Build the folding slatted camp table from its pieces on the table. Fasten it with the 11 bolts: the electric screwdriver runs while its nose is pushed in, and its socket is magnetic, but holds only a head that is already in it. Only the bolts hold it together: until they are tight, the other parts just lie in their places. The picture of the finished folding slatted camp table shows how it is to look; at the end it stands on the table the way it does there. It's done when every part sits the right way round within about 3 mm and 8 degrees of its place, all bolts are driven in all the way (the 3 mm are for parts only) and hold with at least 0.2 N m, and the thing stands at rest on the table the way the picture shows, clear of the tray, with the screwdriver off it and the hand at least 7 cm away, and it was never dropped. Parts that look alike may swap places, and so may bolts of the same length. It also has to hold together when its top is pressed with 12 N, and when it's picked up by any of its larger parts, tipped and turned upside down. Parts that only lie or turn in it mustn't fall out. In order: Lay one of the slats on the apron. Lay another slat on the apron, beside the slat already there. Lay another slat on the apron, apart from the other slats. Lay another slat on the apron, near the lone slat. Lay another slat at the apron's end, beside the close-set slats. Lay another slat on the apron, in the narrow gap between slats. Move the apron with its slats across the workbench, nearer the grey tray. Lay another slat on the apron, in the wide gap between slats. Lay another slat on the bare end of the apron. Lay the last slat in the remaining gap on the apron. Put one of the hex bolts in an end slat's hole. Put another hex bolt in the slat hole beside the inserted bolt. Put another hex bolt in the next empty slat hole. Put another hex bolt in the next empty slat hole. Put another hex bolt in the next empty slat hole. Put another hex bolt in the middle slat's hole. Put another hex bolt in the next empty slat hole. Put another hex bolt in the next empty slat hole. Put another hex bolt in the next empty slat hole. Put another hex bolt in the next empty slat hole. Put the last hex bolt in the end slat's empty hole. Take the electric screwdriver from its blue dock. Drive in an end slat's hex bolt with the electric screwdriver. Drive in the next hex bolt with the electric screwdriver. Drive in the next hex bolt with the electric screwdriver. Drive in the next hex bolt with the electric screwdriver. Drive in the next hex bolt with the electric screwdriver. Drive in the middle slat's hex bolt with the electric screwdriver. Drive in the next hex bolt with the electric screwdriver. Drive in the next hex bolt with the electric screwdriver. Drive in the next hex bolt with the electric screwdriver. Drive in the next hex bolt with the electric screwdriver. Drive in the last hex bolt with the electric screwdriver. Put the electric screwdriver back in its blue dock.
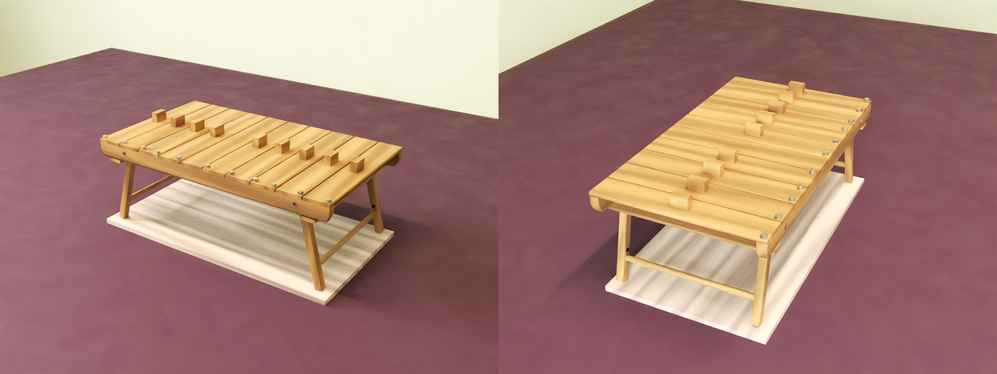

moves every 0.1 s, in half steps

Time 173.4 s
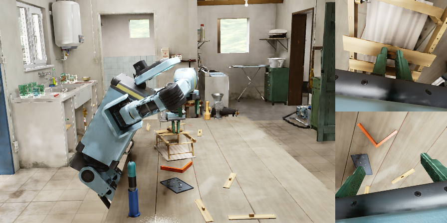C512 R525592666500600499576501565110e503555595 L508632722500600500405500470017e520576798

L499516497
L498512499
L498510499
L500508500
L502506501
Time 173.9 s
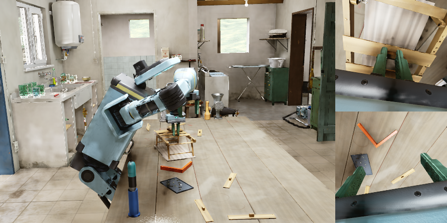C512 R525592666500600499576501565110e503555595 L508635722500600500405500470017e521578798

L500504500
L500504500
L500504500
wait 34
L500502500500500500515
hold
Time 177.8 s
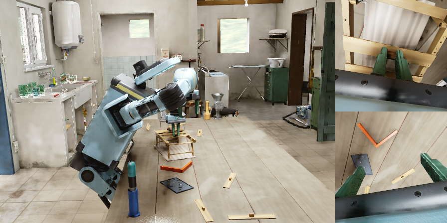C512 R525592666500600499576501565110e503555595 L508636722500600500405500470020e521578798

L500500500
hold
hold
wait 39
R502500501 L500496500
R510500503506500501500 L500486500
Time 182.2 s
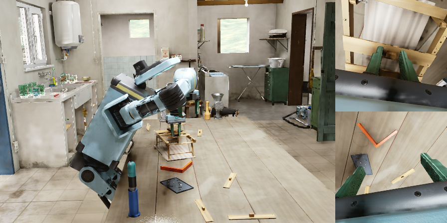C512 R525592666500600499576501565110e504555595 L508636722500600500405500470032e521578798

R522500504513500500500 L503472504
R540500504522500500500 L507458512500496500500
R555500506531500500500 L513454528500490500500
R559498506535500501500 L522464555500484500500
R555498506531500500500 L531478579500480500500
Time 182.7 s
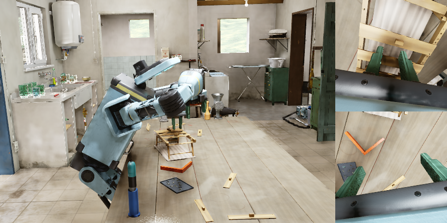C512 R536592667500597522576486564110e503562590 L511626729500600500407500463032e517573806

R539498506522500500500 L535492593500476500500e450500589
R522498504513500500500e496508494 L536500595500474500500
R510500503 L534502594500474500500
L534502594502474501504
L535502593502474501500
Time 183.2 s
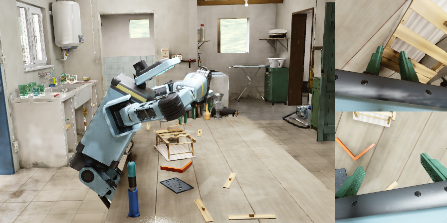C512 R542591668500594533575478562110e502565589 L521625755500600500419500442036e502576829

L536500591503474499497e441504554
Re499500497 L535500593501474498500
L537500593500474500500
L535502593500474500500
R500496500 L537498589501476498500
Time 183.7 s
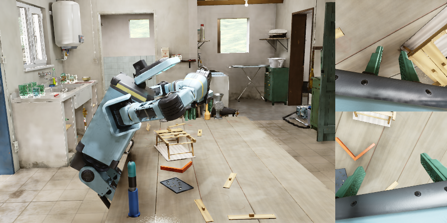C512 R542592668500594533575478562110e502565589 L531625780500600500436500423033e486578842

L534502590502476501500
L535506593502474501500e464500518
L536514591501474498500
L537524589501474498500
L533536587500476500500
